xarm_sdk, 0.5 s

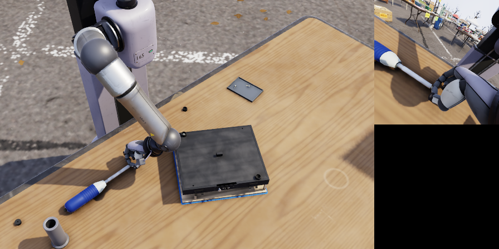R 372 -262 775, 0 -38 -93, -100 0 0, 0, tips 14 33 90, 16 43 91, 6 37 56, -8 35 50. Base. Camera 991 -593 1788, -47 44 -77, 67 75 1
arm.set_servo_cartesian([371.5, -261.5, 775.0, 179.9, -22.3, -90.0])
arm.set_gripper_position(0)
arm.move_thumb(14.5, 33.0, 90.2)
arm.move_index(15.9, 43.3, 91.4)
arm.move_middle(5.8, 37.2, 55.5)
arm.move_ring(-8.4, 35.0, 49.8)
base.move(0.0, 0.0, 0.0)

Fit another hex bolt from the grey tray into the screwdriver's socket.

arm.set_servo_cartesian([371.4, -261.7, 774.2, 180.1, -22.2, -90.1])
arm.move_thumb(14.6, 36.0, 89.2)
arm.move_index(16.9, 40.5, 89.8)
arm.move_ring(-8.4, 34.5, 50.0)
